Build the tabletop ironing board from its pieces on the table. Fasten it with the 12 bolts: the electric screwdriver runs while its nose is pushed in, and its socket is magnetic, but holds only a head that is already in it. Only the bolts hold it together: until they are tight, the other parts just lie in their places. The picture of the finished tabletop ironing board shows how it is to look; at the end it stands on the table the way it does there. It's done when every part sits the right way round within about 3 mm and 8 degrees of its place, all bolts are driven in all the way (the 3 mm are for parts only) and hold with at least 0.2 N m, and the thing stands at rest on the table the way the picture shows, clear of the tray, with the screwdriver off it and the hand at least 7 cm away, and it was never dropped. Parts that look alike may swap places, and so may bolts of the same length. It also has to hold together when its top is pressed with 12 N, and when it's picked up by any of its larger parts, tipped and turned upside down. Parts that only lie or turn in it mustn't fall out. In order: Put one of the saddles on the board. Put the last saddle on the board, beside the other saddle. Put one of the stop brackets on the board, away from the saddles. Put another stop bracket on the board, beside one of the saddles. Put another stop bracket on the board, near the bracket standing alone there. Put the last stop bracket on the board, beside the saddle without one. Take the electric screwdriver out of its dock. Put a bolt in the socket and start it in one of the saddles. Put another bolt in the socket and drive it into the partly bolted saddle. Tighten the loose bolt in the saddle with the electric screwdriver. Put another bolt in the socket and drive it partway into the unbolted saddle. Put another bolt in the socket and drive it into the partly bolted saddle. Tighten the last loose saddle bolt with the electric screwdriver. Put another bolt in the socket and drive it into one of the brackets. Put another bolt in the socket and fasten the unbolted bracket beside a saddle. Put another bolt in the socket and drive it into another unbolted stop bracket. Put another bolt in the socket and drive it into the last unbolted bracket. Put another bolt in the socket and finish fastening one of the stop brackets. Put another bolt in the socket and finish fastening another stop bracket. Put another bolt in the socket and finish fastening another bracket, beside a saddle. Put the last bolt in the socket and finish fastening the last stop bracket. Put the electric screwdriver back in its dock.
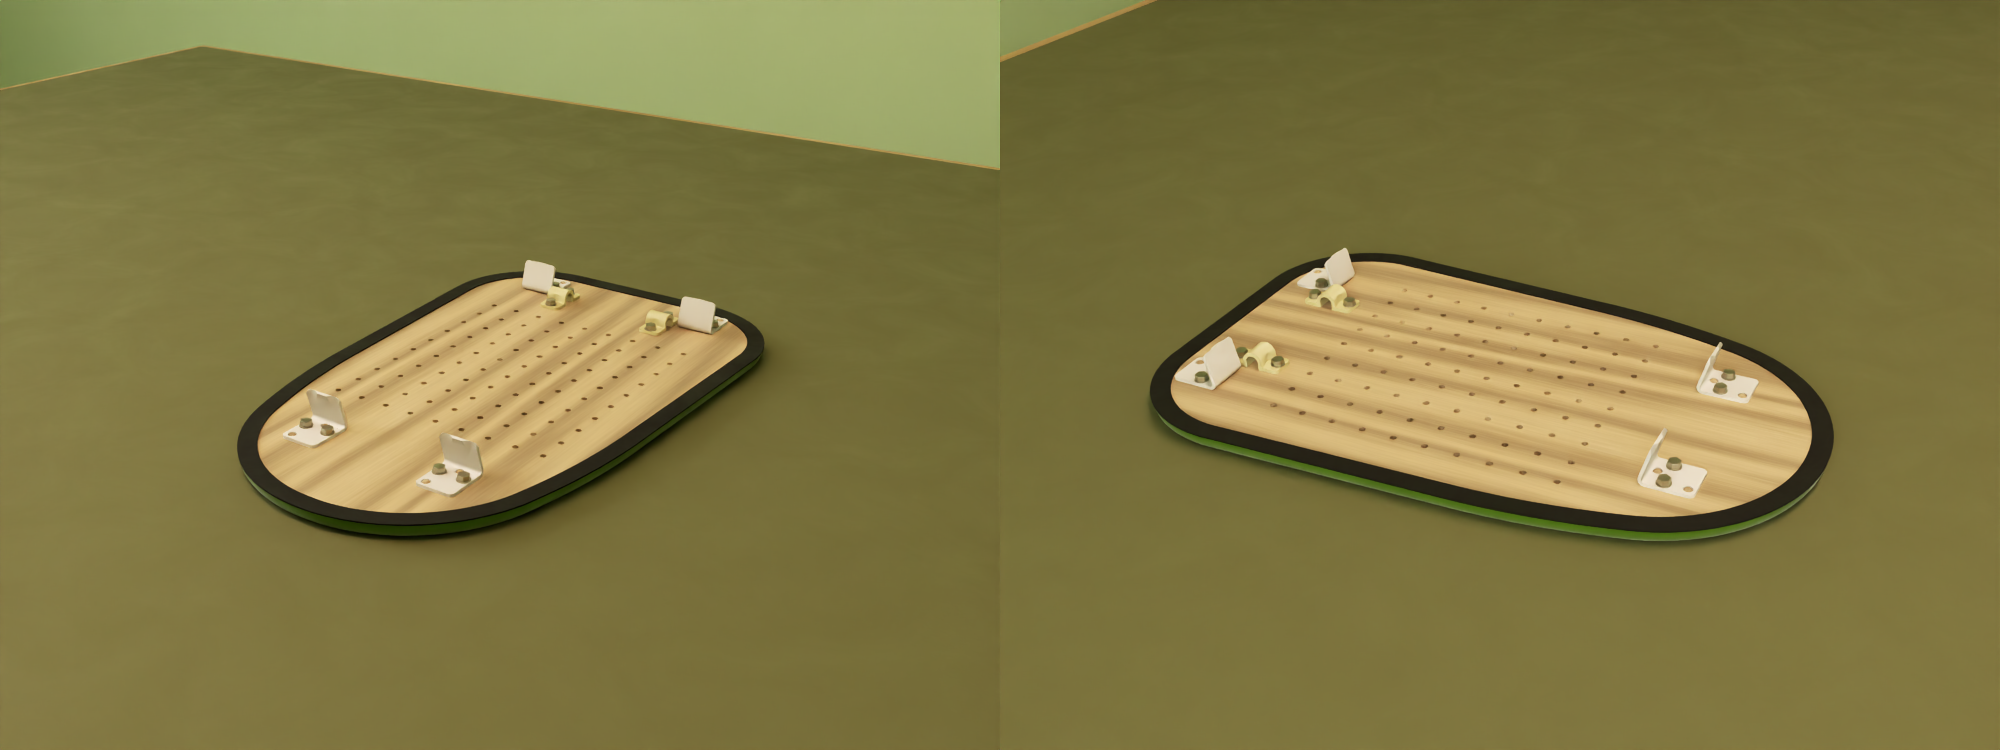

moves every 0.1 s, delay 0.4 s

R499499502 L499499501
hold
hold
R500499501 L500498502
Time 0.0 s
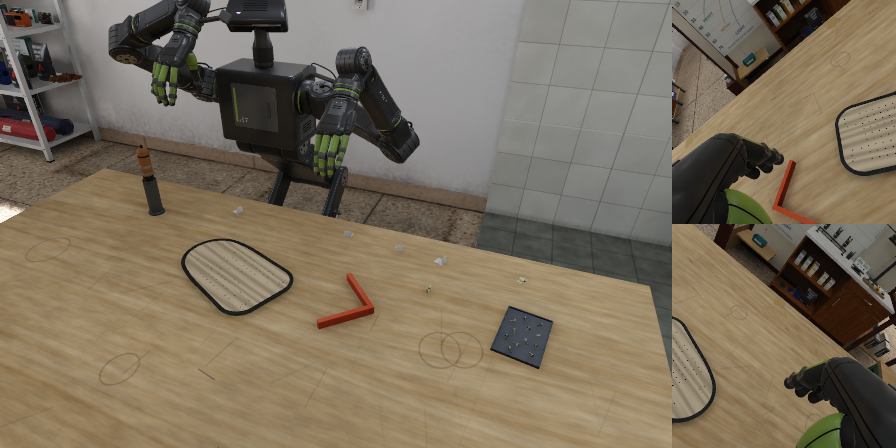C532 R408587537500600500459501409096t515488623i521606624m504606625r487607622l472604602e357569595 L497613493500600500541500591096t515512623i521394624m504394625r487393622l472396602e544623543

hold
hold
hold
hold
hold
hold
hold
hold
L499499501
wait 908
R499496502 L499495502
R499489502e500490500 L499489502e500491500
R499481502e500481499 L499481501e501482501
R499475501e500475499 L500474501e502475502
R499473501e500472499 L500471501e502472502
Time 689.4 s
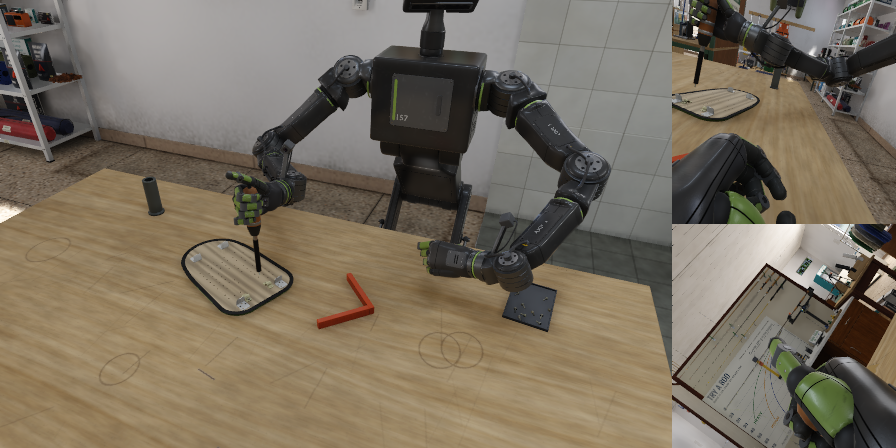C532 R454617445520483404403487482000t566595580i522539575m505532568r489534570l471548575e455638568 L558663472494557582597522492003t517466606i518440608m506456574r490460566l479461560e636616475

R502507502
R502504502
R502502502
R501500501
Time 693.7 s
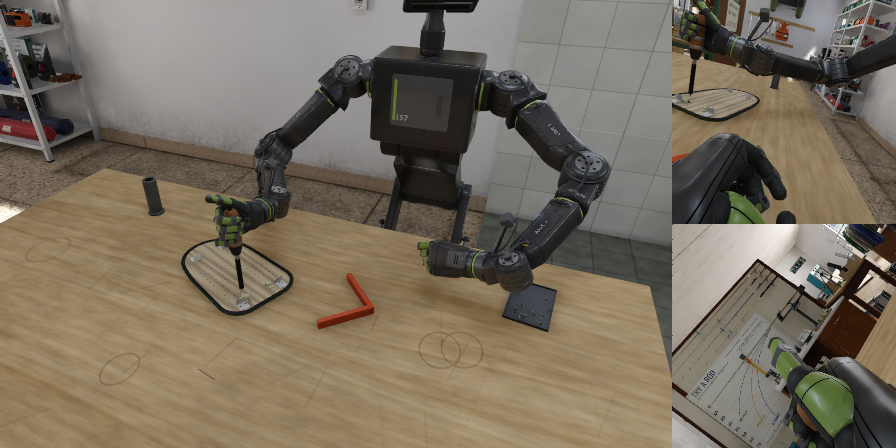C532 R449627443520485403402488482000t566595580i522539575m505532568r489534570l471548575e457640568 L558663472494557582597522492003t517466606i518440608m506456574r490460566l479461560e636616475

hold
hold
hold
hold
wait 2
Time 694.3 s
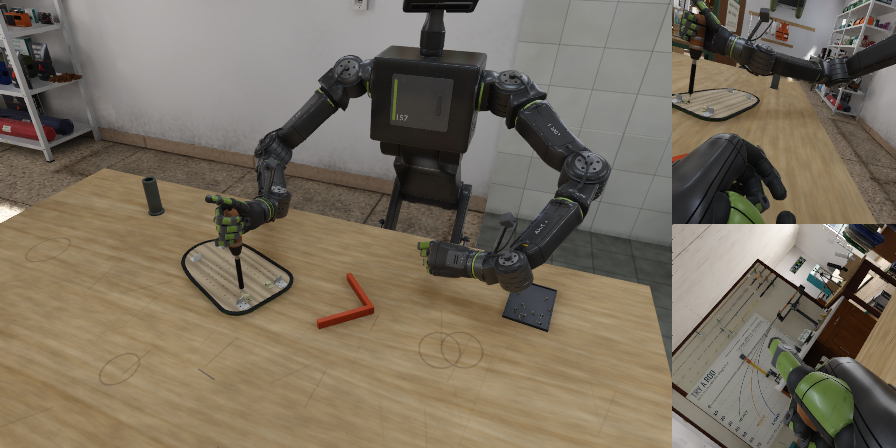C532 R449627443520485403402488482000t566595580i522539575m505532568r489534570l471548575e457640568 L558663472494557582597522492003t517466606i518440608m506456574r490460566l479461560e636616475

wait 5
R501499502
R502501502
R502503502
R502504502
R502504501
R501503501
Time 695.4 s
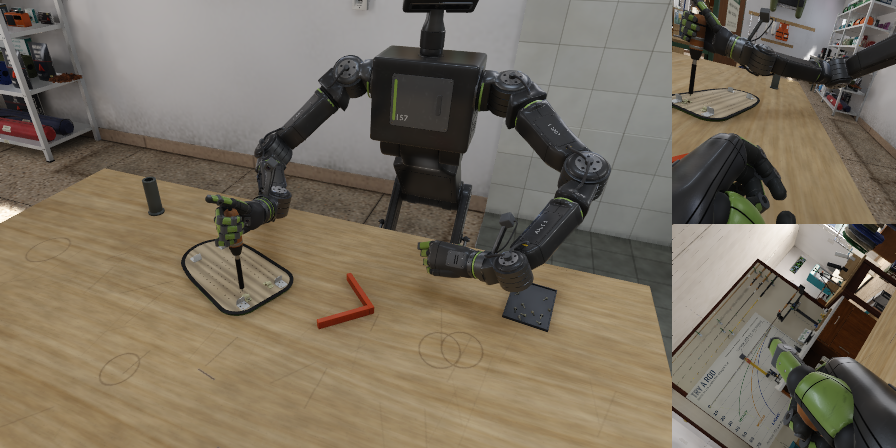C532 R449627443519485403402488482000t566595580i522539575m505532568r489534570l471548575e457641568 L558663472494557582597522492003t517466606i518440608m506456574r490460566l479461560e636616475

hold
R500499501
hold
hold
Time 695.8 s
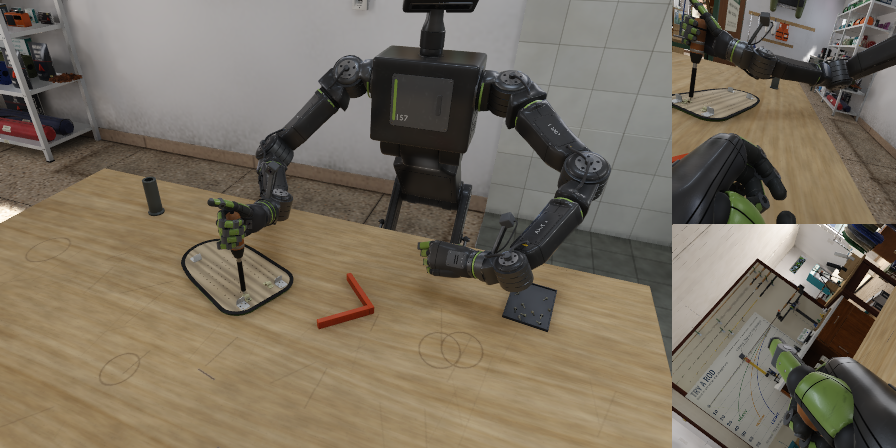C532 R449630443520485403402488482000t566595580i522539575m505532568r489534570l471548575e458642568 L558663472494557582597522492003t517466606i518440608m506456574r490460566l479461560e636616475

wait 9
R501497500
hold
hold
hold
hold
hold
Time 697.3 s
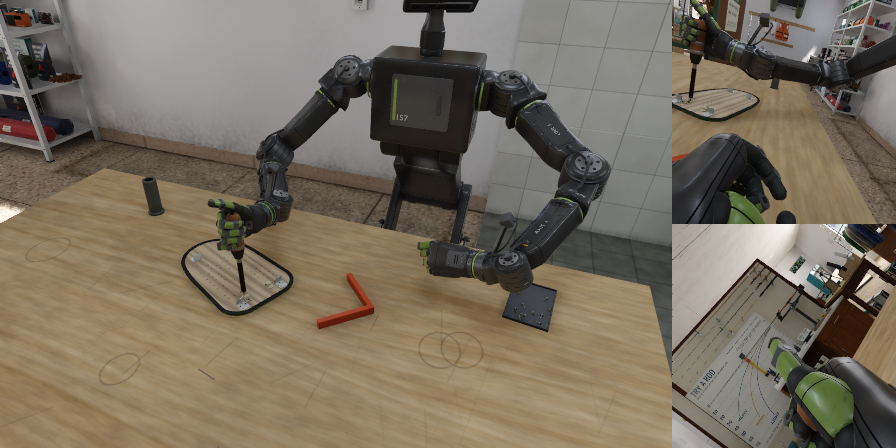C532 R449630443520485403402488482000t566595580i522539575m505532568r489534570l471548575e458642568 L558663472494557582597522492003t517466606i518440608m506456574r490460566l479461560e636616475

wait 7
R500499501
R500501501
R500502501
hold
hold
R500498500
hold
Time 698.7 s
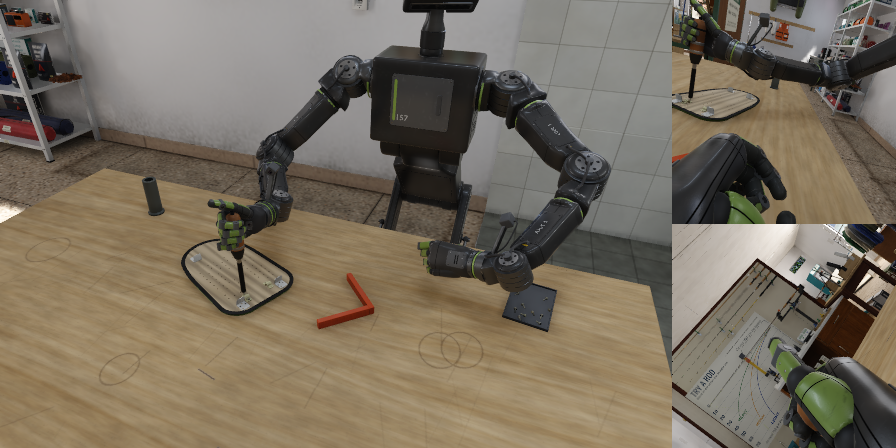C532 R449630443520485403402488482000t566595580i522539575m505532568r489534570l471548575e458642568 L558663472494557582597522492003t517466606i518440608m506456574r490460566l479461560e636616475

hold
hold
R501499501
hold
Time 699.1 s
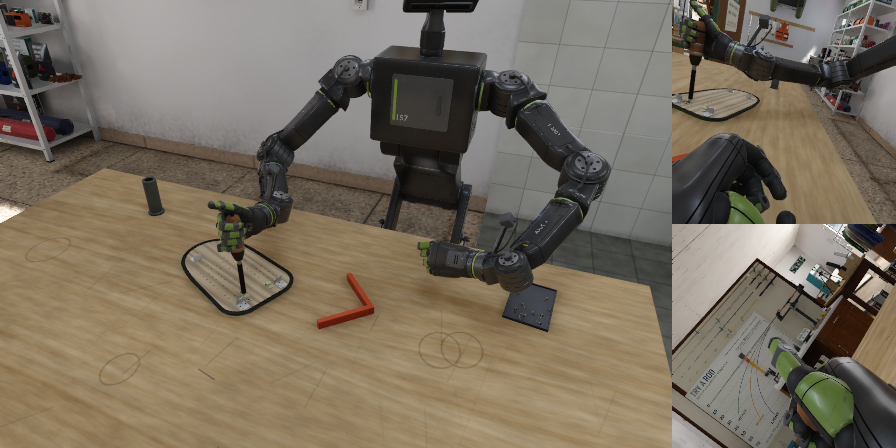C532 R449631443519486403402488482000t566595580i522539575m505532568r489534570l471548575e458642568 L558663472494557582597522492003t517466606i518440608m506456574r490460566l479461560e636616475

hold
hold
hold
hold
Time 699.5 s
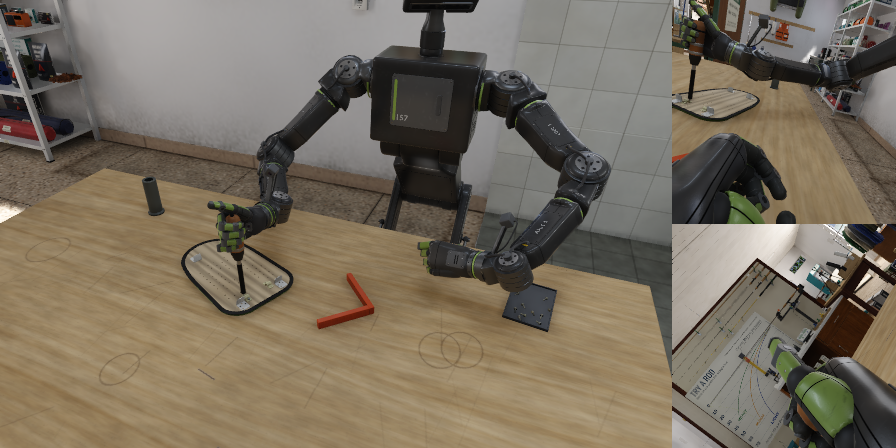C532 R449631443520485403402488482000t566595580i522539575m505532568r489534570l471548575e458642568 L558663472494557582597522492003t517466606i518440608m506456574r490460566l479461560e636616475

hold
hold
hold
hold
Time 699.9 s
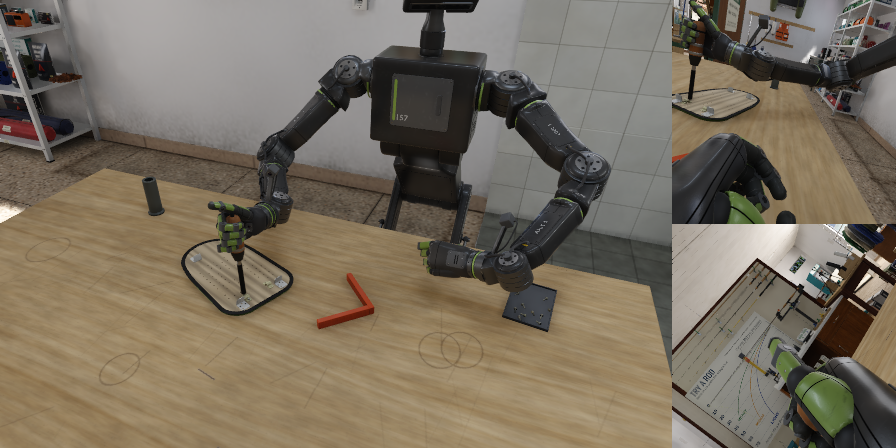C532 R449631443519485403402488482000t566595580i522539575m505532568r489534570l471548575e458642568 L558663472494557582597522492003t517466606i518440608m506456574r490460566l479461560e636616475

hold
hold
hold
Ri500500496
hold
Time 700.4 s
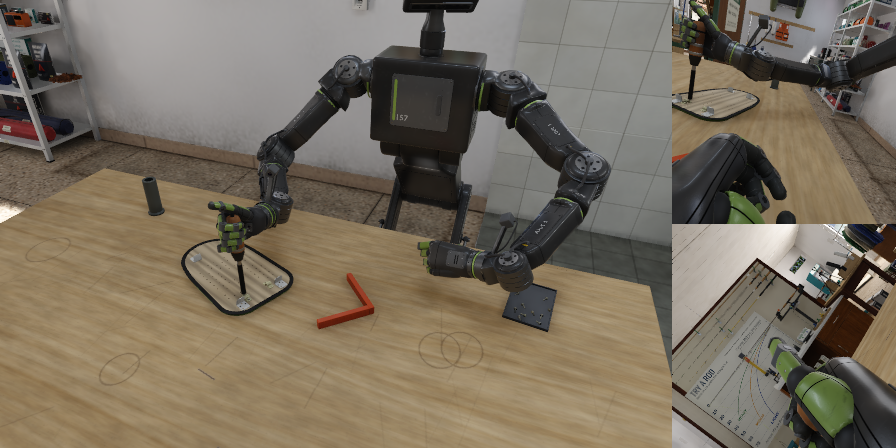C532 R449631443520486403402488482000t566595580i522539575m505532568r489534570l471548575e458642568 L558663472494557582597522492003t517466606i518440608m506456574r490460566l479461560e636616475

hold
hold
hold
hold
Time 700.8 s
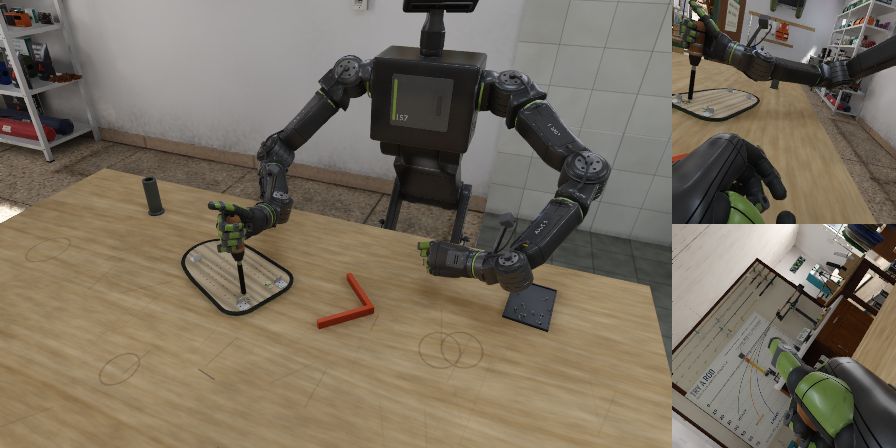C532 R449631443520486403402488482000t566595580i522539575m505532567r489534570l471548575e458642568 L558663472494557582597522492003t517466606i518440608m506456574r490460566l479461560e636616475

hold
hold
hold
hold
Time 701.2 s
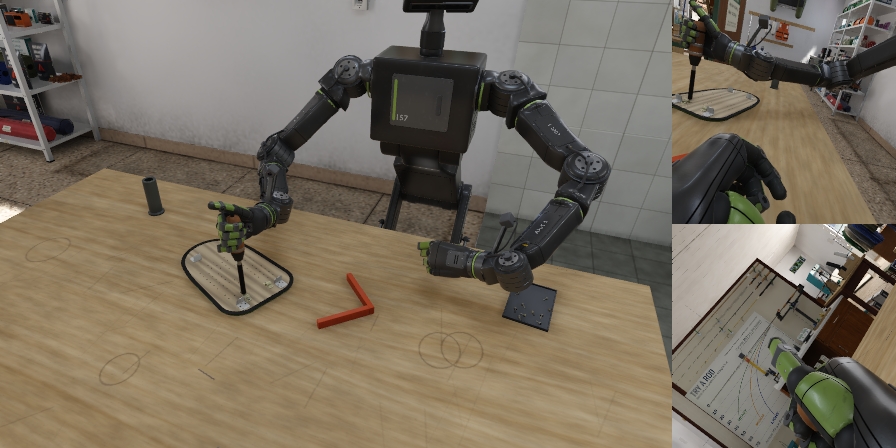C532 R449631443520485403402488482000t566595580i522539575m505532567r489534570l471548575e458642568 L558663472494557582597522492003t517466606i518440608m506456574r490460566l479461560e636616475

hold
hold
hold
hold
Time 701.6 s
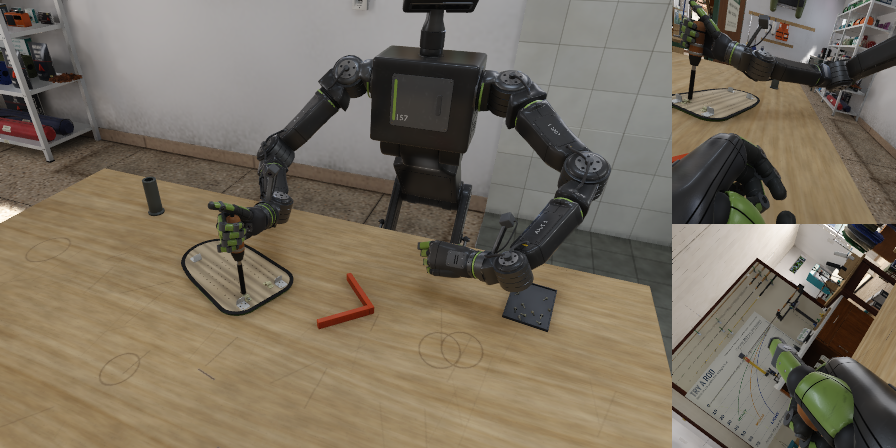C532 R449631443519485403402488482000t566595580i522539575m505532567r489534570l471548575e458642568 L558663472494557582597522492003t517466606i518440608m506456574r490460566l479461560e636616475

hold
hold
hold
hold
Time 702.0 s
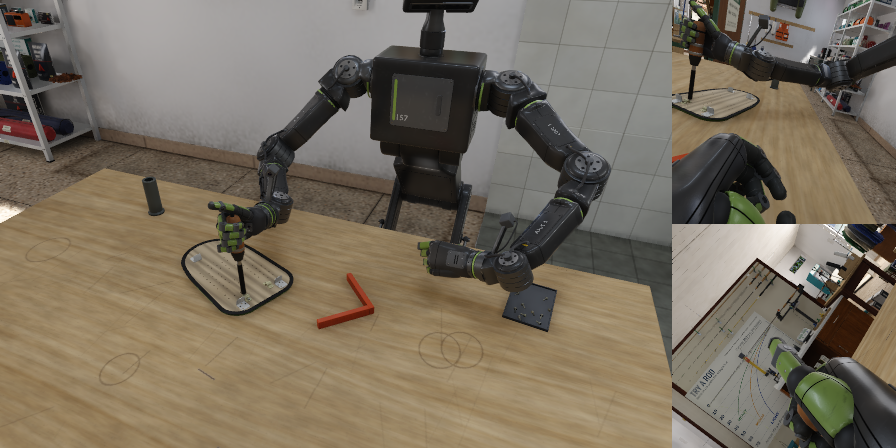C532 R449631443520485403402488482000t566595580i522539575m505532567r489534570l471548575e458642568 L558663472494557582597522492003t517466606i518440608m506456574r490460566l479461560e636616475

hold
hold
hold
hold
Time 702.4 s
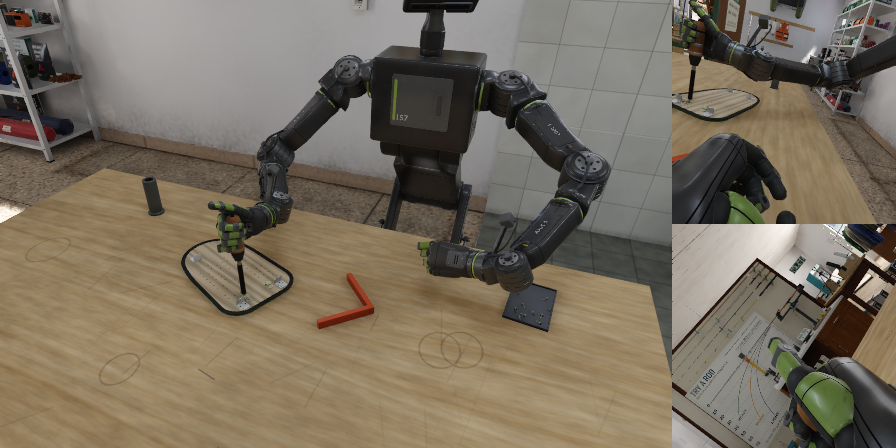C532 R449631443520485403402488482000t566595580i522539575m505532567r489534570l471548575e458642568 L558663472494557582597522492003t517466606i518440608m506456574r490460566l479461560e636616475

hold
hold
hold
hold
hold
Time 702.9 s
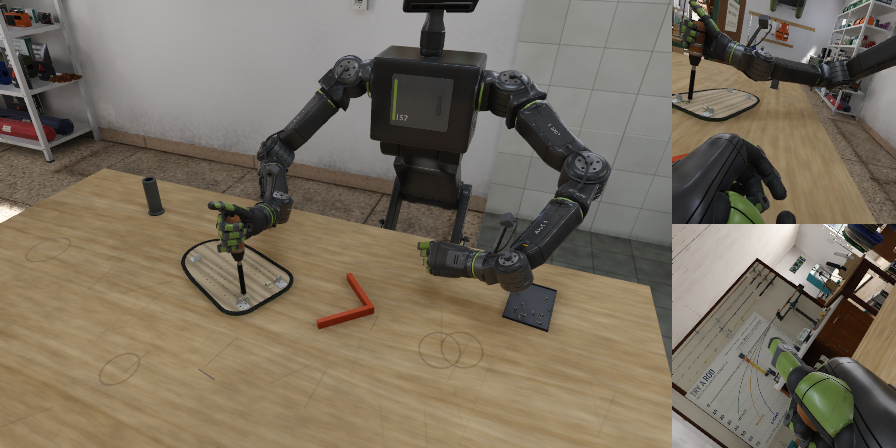C532 R449631443520485403402488482000t566595580i522539575m505532567r489534570l471548575e458642568 L558663472494557582597522492003t517466606i518440608m506456574r490460566l479461560e636616475

hold
hold
hold
hold
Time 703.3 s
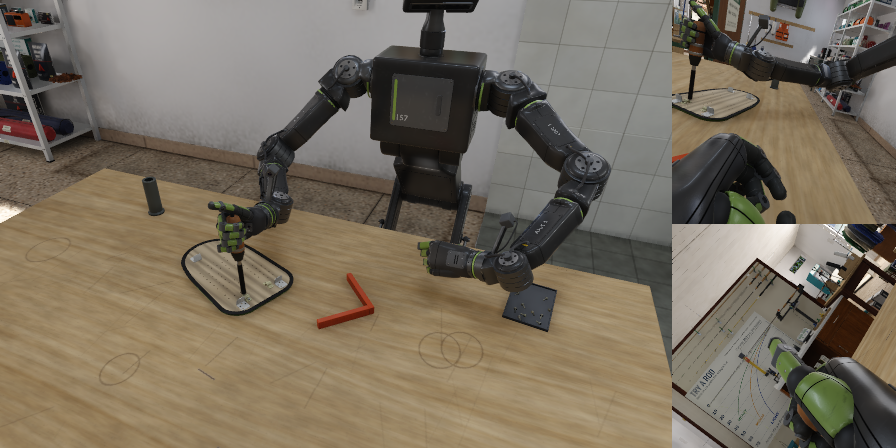C532 R449631443520485403402488482000t566595580i522539575m505532567r489534570l471548575e458642568 L558663472494557582597522492003t517466606i518440608m506456574r490460566l479461560e636616475

hold
hold
hold
hold
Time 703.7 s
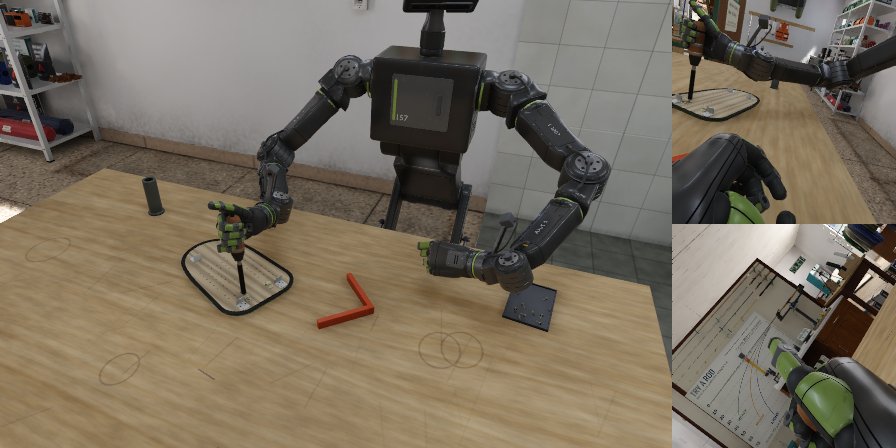C532 R449631443520485403402488482000t566595580i522539575m505532567r489534570l471548575e458642568 L558663472494557582597522492003t517466606i518440608m506456574r490460566l479461560e636616475

hold
hold
hold
hold
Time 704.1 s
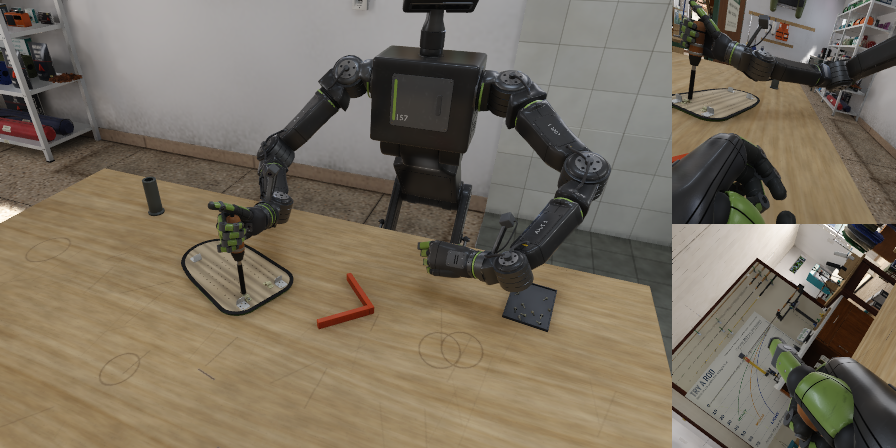C532 R449631443520485403402488482000t566595580i522539575m505532567r489534570l471548575e458642568 L558663472494557582597522492003t517466606i518440608m506456574r490460566l479461560e636616475

hold
hold
hold
hold
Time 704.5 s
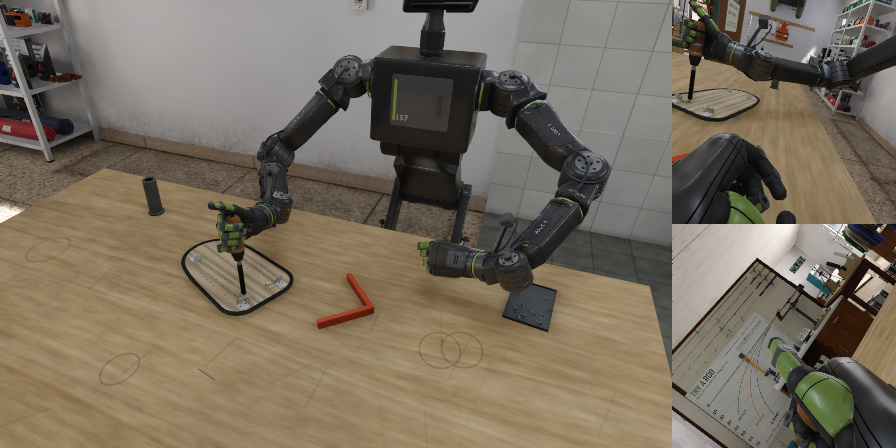C532 R449631443520485403402488482000t566595580i522539575m505532567r489534570l471548575e458642568 L558663472494557582597522492003t517466606i518440608m506456574r490460566l479461560e636616475

hold
hold
hold
hold
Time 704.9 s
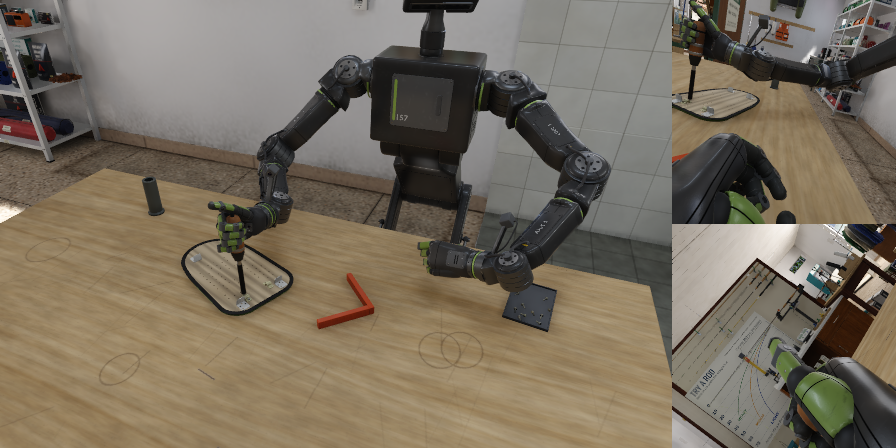C532 R449631443520485403402488482000t566595580i522539575m505532567r489534570l471548575e458642568 L558663472494557582597522492003t517466606i518440608m506456574r490460566l479461560e636616475

hold
hold
R499500501
R499501500
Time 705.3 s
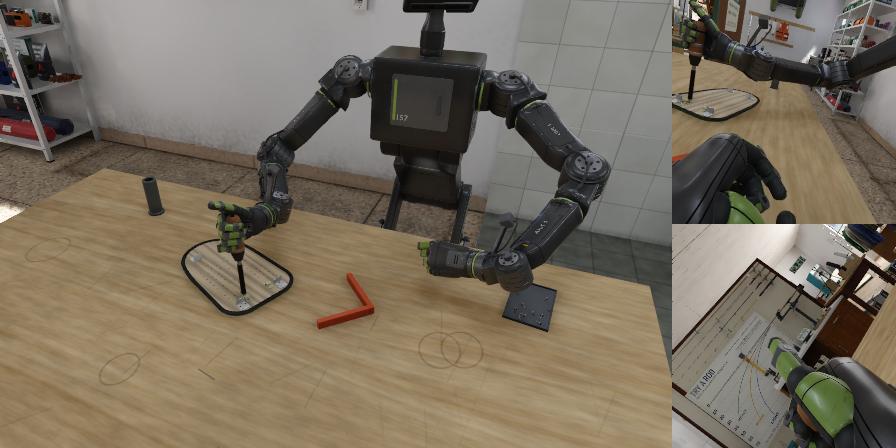C532 R449631443520485403402488482000t566595580i522539575m505532567r489534570l471548575e458642568 L558663472494557582597522492003t517466606i518440608m506456574r490460566l479461560e636616475

R500501500
R501500501
Rr499501496
hold
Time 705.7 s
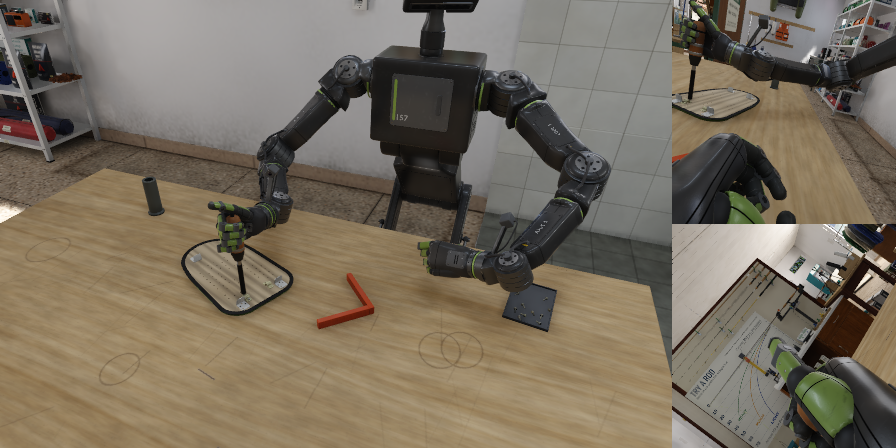C532 R449631443519486403402488482000t566595580i522539575m505532567r489534570l471548575e458642568 L558663472494557582597522492003t517466606i518440608m506456574r490460566l479461560e636616475

Rl500499499
hold
hold
hold
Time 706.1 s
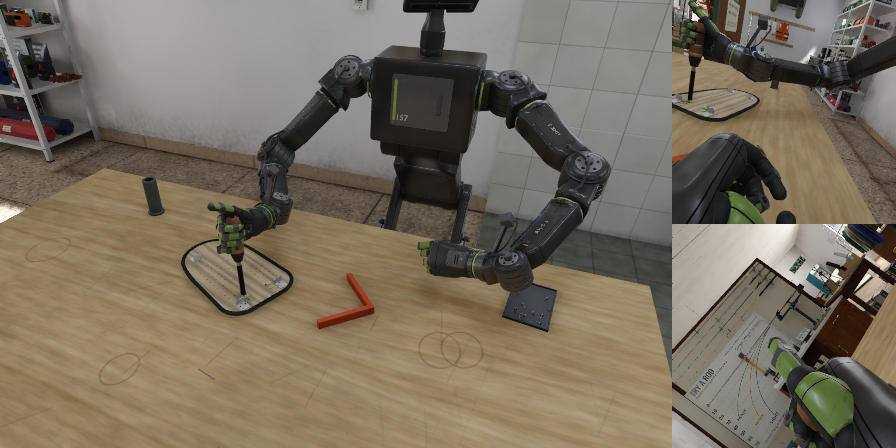C532 R449632443520486403402488482000t566595580i522539575m505532567r489534570l471548575e458642568 L559663472494557582597522492003t517466606i518440608m506456574r490460566l479461560e636616475

Rr500501496
hold
hold
hold
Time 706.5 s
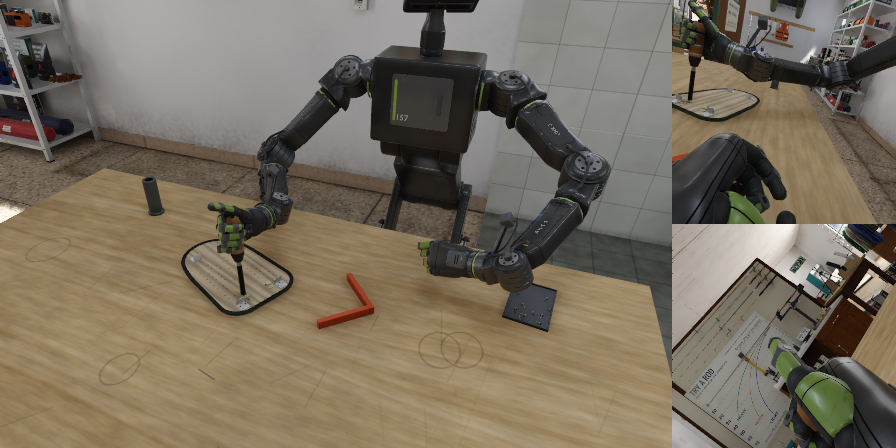C532 R449632443520486403402488482000t566595579i522539575m505532567r489533570l471547575e458642567 L559663472494557582597522492003t517466606i518440608m506456574r490460566l479461560e636616475

hold
hold
hold
hold
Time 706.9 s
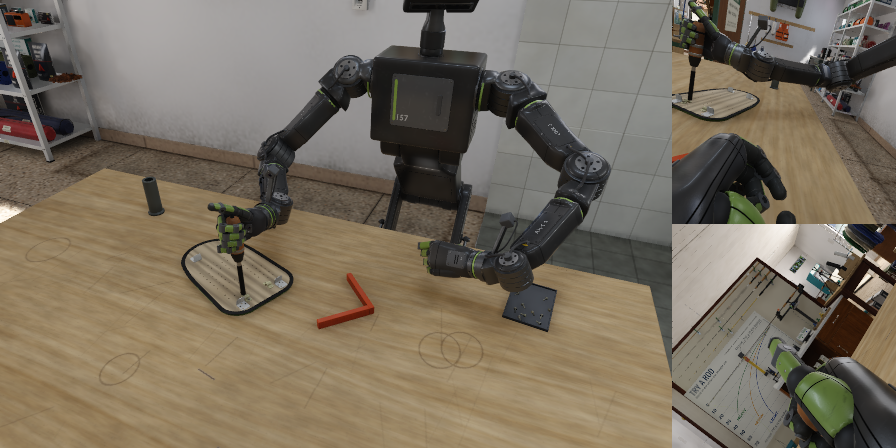C532 R449632443520486403402488482000t566595579i522539575m505532567r489533570l471547575e458642567 L559663472494557582597522492003t517466606i518440608m506456574r490460566l479461560e636616475

hold
hold
hold
hold
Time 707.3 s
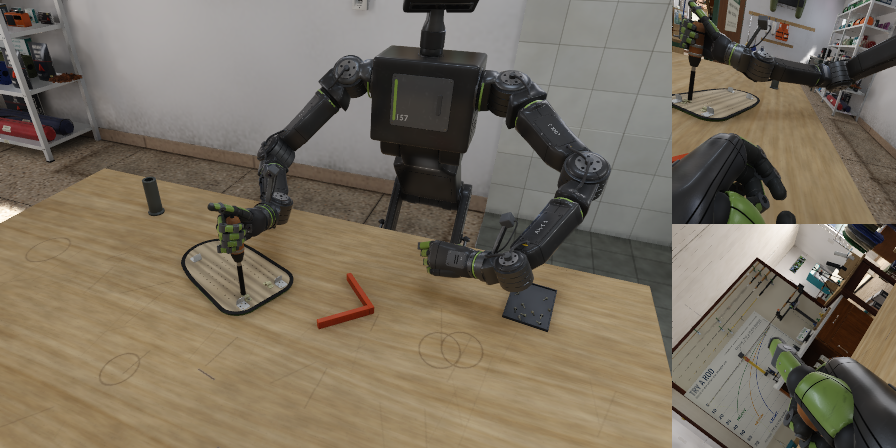C532 R449632443520486403402488482000t566595579i522539575m505532567r489533570l471547575e458642567 L559663472494557582597522492003t517466606i518440608m506456574r490460566l479461560e636616475

hold
hold
hold
hold
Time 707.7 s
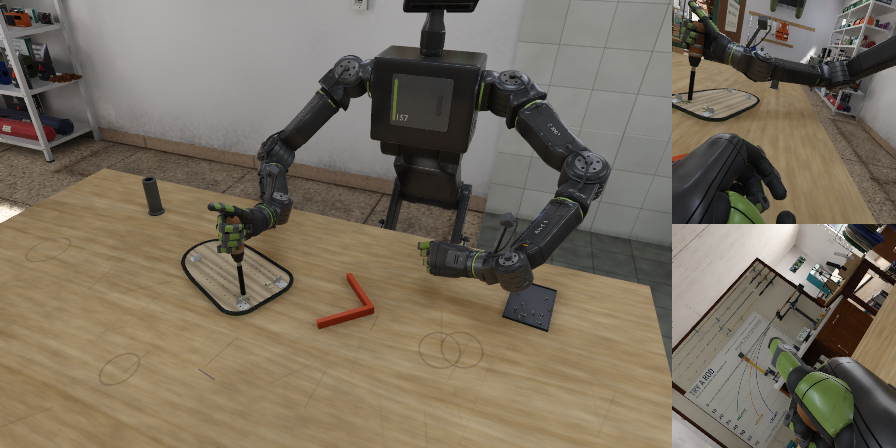C532 R449632443520486403402488482000t566595579i522539575m505532567r489533570l471547575e458642567 L559663472494557582597522492003t517466606i518440608m506456574r490460566l479461560e636616475

Ri500500496
hold
hold
hold
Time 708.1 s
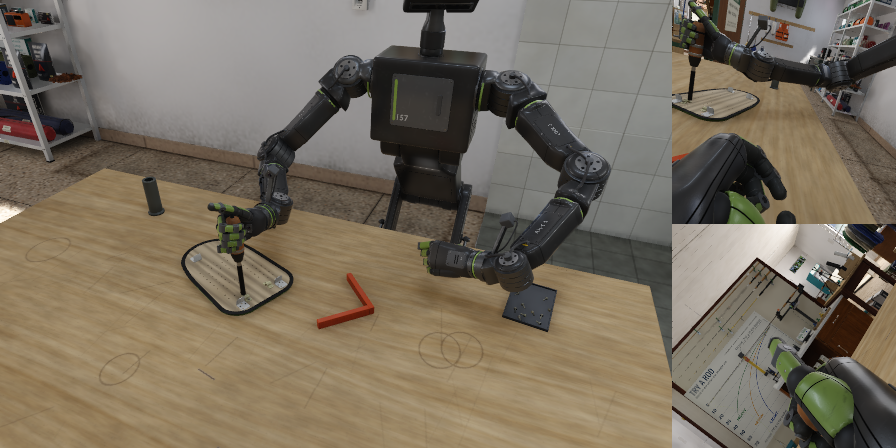C532 R449632443520486403402488482000t566595579i522539575m505532567r489533570l471547575e458642567 L559663472494557582597522492003t517466606i518440608m506456574r490460566l479461560e636616475

hold
hold
hold
hold
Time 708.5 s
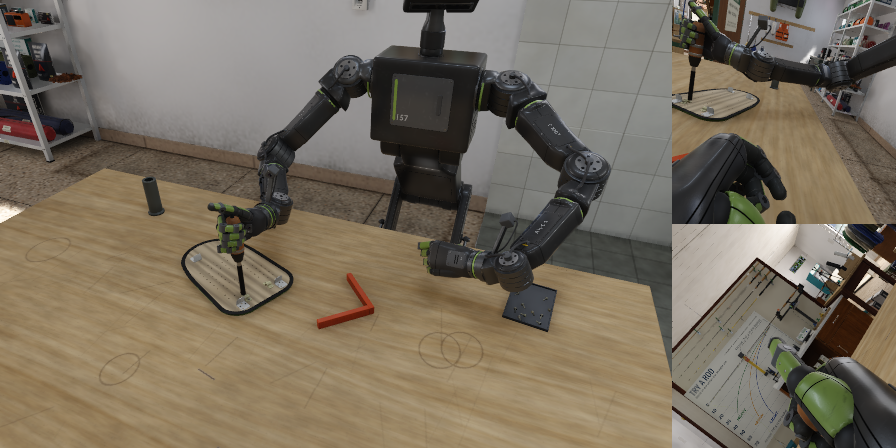C532 R449632443520486403402488482000t566595579i521539575m505532567r489533570l471547575e458642567 L559663472494557582597522492003t517466606i518440608m506456574r490460566l479461560e636616475

hold
hold
hold
hold
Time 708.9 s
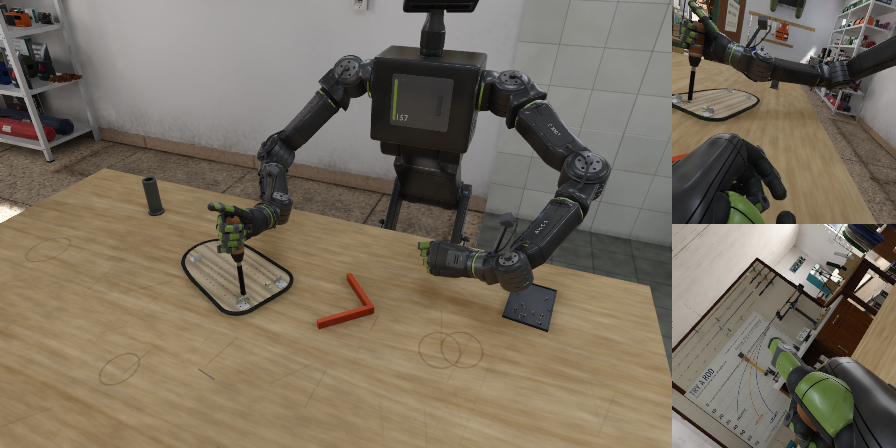C532 R449632443520486403402488482000t566595579i521539575m505532567r489533570l471547575e458642567 L559663472494557582597522492003t517466606i518440608m506456574r490460566l479461560e636616475

hold
hold
hold
hold
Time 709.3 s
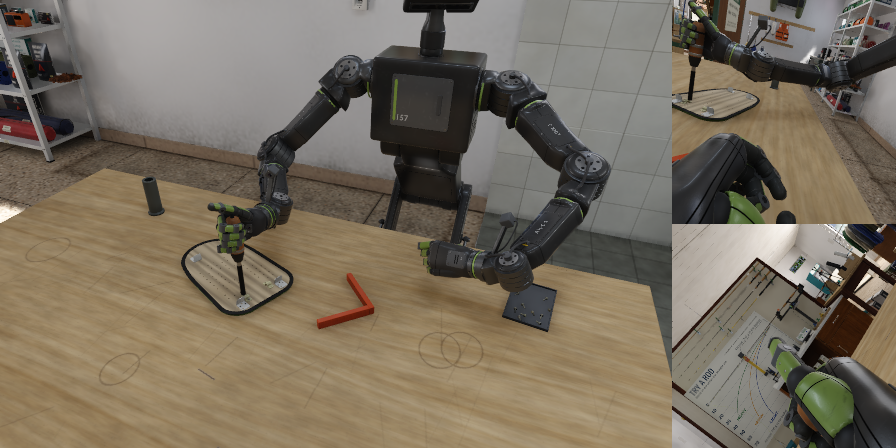C532 R449632443520486403402488482000t566595579i521539575m505532567r489533570l471547575e458642567 L559663472494557582597522492003t517466606i518440608m506456574r490460566l479461560e636616475

hold
hold
hold
Rm500501495
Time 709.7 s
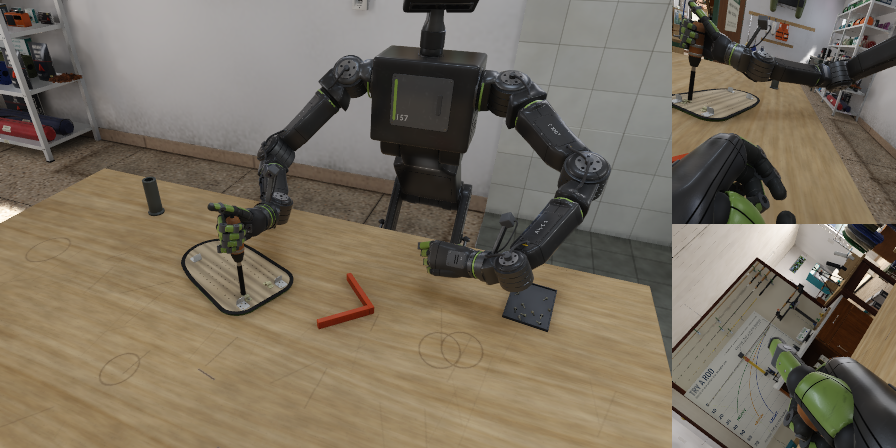C532 R449632443520486403402488482000t566595579i521539575m505532567r489533570l471547575e458642567 L559663472494557582597522492003t517466606i518440608m506456574r490460566l479461560e636616475

hold
hold
hold
Rr500501496
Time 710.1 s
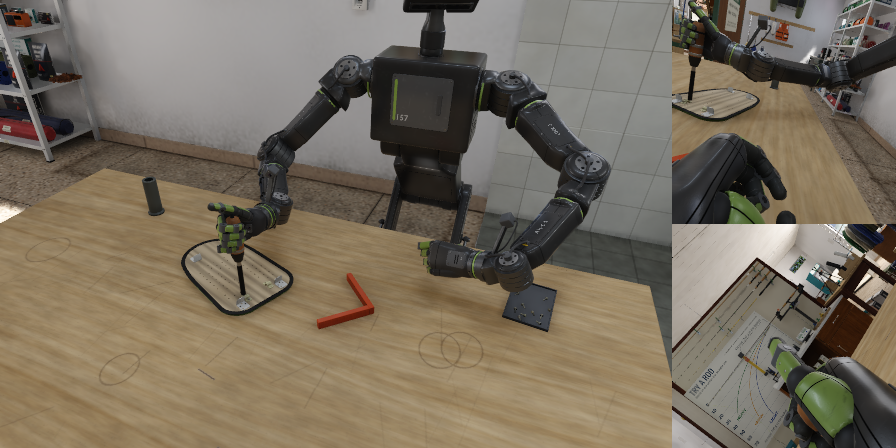C532 R449632443520486403402488482000t566595579i521539575m505532567r489533570l471547575e458642567 L559663472494557582597522492003t517466606i518440608m506456574r490460566l479461560e636616475

hold
hold
hold
hold
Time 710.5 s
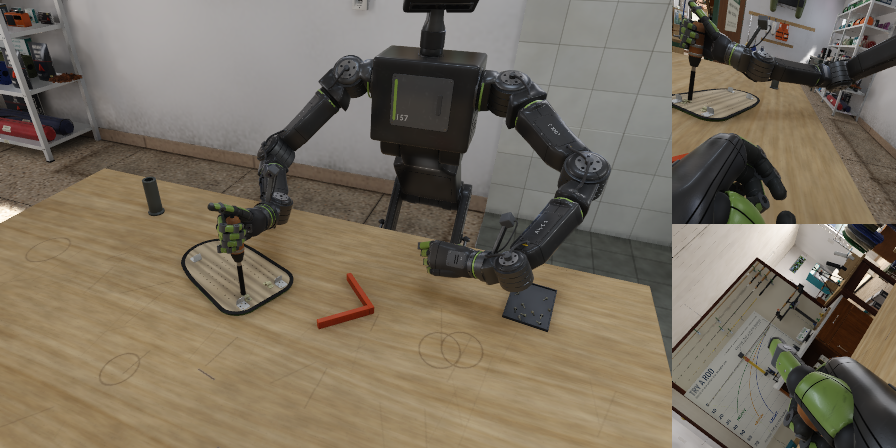C532 R449632443520486403402488482000t566595579i521539575m505532567r489533570l471547575e458642567 L559663472494557582597522492003t517466606i518440608m506456574r490460566l479461560e636616475

hold
hold
hold
hold
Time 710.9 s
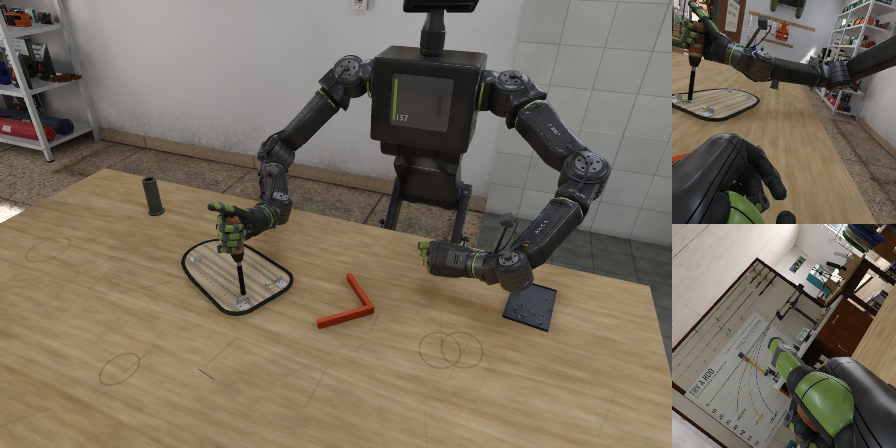C532 R449632443520486403402488482000t566595580i521538575m505532567r489533570l471547575e458642567 L559663472494557582597522492003t517466606i518440608m506456574r490460566l479461560e636616475

hold
hold
hold
hold
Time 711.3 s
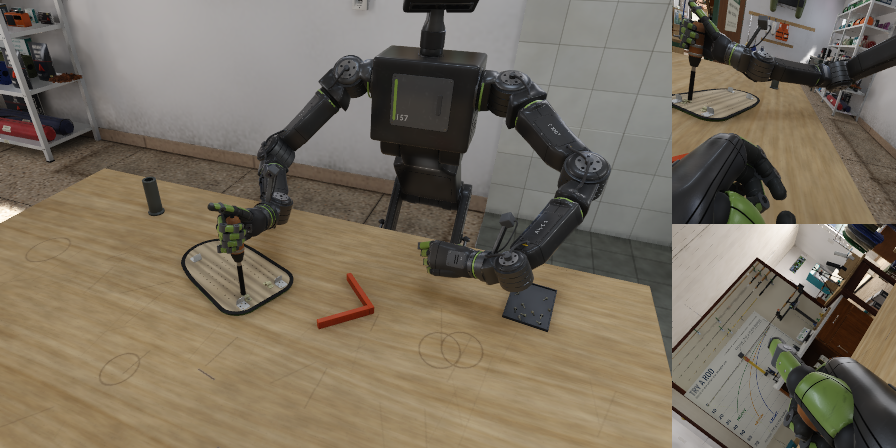C532 R449632443520486403402488482000t566595580i521538575m505532567r489533570l471547575e458642567 L559663472494557582597522492003t517466606i518440608m506456574r490460566l479461560e636616475

R500501502
R499504502498500499500
R499507503
R500508503
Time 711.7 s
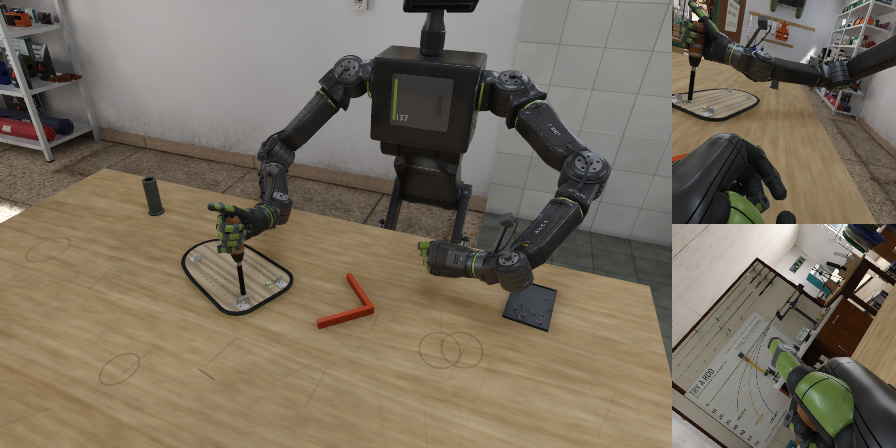C532 R449632443520486403402488482000t566595580i521538575m505532567r489533570l471547575e458642567 L559663472494557582597522492003t517466606i518440608m506456574r490460566l479461560e636616475

R501508502498500499500
R500509502
R500510501
R500510501
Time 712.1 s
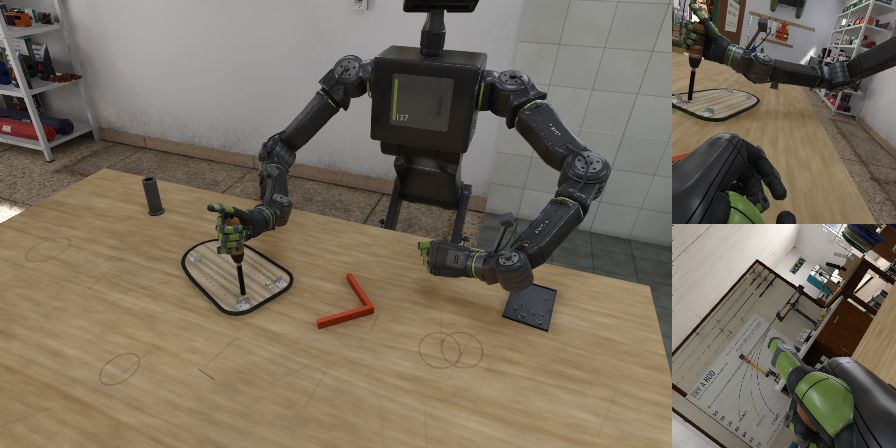C532 R449632443519485403402488482000t566595580i521538575m505532567r489533570l471547575e459643568 L559663472494557582597522492003t517466606i518440608m506456574r490460566l479461560e636616475

R500510501498500499500l500499498
R500510502
hold
hold
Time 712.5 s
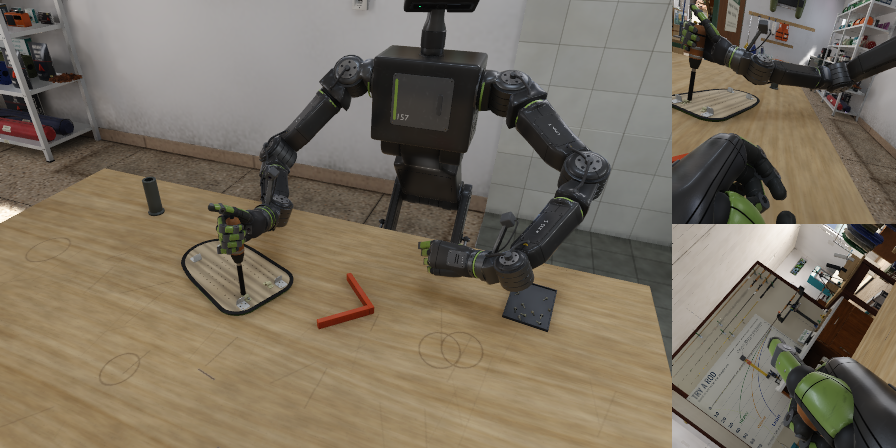C532 R449633443519484403402488483000t566595579i521538575m505532567r489533570l471547575e459643567 L559663472494557582597522492003t517466606i518440608m506456574r490460566l479461560e636616475

hold
hold
hold
R500509502499500499500
